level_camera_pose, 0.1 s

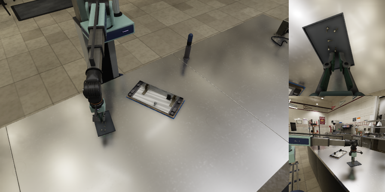R -244 863 612, 0 100 0, -99 0 -11, 11. Base. Camera 1647, -1 74 67, 100 1 0
R439716403500600500401500489011 B500500500

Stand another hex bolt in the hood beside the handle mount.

R439717402
